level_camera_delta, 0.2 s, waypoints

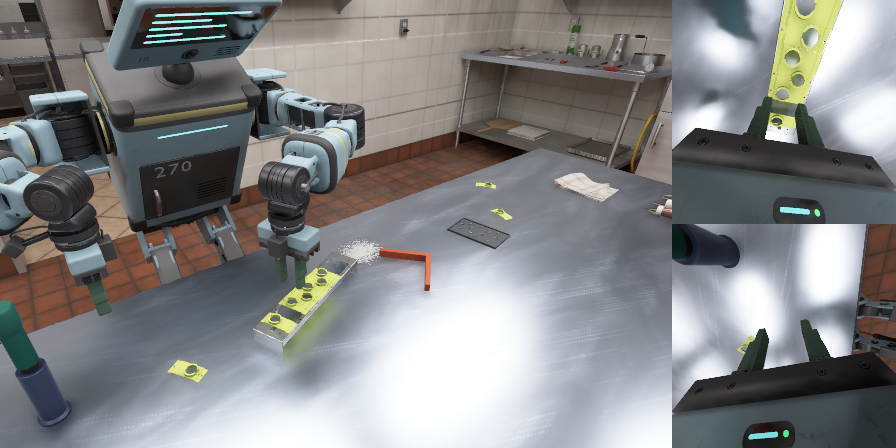R -418 470 555, 0 100 0, -60 0 80, 46. L -89 495 647, 0 100 0, 87 0 -50, 33. Base. Camera 601, 0 49 87, 100 0 0

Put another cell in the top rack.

R501500501500500500500 L501500501500500500500 B500511500
